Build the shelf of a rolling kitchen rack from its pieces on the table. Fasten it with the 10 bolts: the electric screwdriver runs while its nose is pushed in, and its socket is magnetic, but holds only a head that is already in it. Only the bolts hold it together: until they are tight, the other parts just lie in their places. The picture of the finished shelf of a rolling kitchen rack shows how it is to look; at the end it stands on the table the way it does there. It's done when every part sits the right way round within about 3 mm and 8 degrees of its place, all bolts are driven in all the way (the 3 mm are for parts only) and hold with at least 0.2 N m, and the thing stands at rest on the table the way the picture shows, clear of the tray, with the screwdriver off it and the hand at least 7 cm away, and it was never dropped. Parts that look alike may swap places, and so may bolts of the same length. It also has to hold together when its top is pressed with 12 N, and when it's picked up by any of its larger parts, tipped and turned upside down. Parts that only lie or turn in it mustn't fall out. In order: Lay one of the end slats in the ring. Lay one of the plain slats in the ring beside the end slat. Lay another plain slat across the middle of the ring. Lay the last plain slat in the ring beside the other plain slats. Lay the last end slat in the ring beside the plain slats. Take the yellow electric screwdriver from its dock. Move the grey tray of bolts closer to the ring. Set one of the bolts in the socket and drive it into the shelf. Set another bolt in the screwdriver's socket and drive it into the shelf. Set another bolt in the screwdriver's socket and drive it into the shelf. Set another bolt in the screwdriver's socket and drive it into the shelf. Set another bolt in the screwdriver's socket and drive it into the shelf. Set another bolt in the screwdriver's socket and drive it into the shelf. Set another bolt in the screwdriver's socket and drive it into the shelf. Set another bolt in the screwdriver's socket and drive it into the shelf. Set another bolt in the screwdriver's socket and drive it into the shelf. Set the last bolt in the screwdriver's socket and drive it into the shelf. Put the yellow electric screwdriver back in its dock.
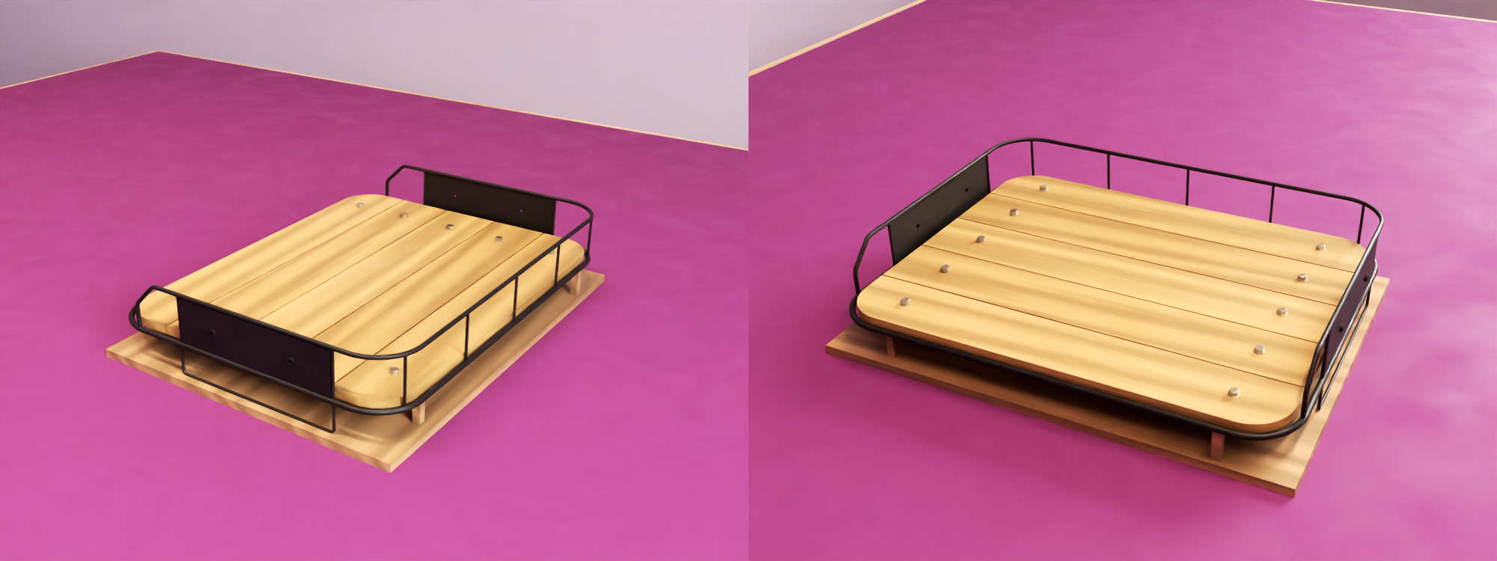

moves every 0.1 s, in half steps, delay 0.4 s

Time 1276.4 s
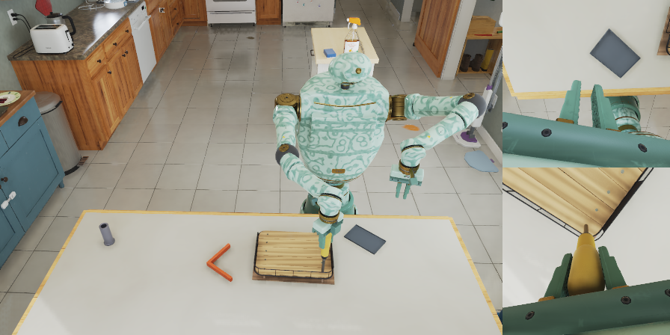C537 R563781495500600501575500566034e529730560 L638769537496600502405496530016e696689573

hold
hold
L500500500
hold
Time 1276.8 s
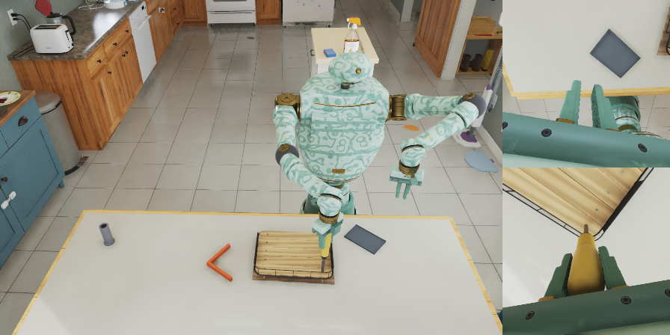C537 R563781495500600501575499566034e529730560 L638769537496600502405496530016e696689573

R498510504
hold
R498510502
R500512502
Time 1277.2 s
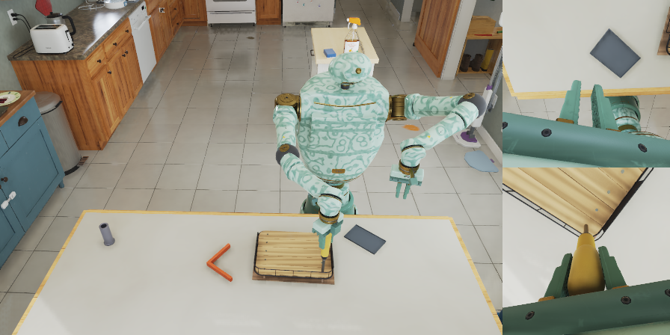C537 R563781495500600501575499566034e529730560 L638769537496600502405496530016e697689573

hold
hold
hold
hold
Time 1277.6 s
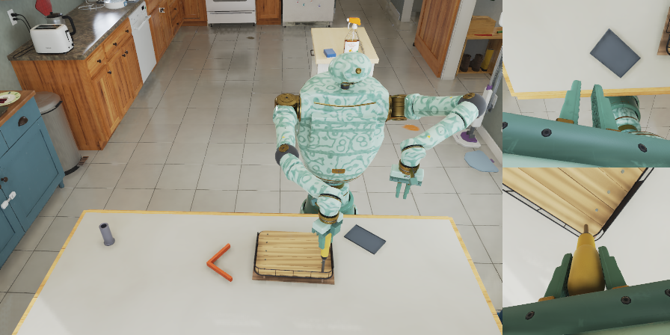C537 R563781495500600501575499566034e529731560 L638769537496600502405496530016e697689573

hold
hold
hold
hold
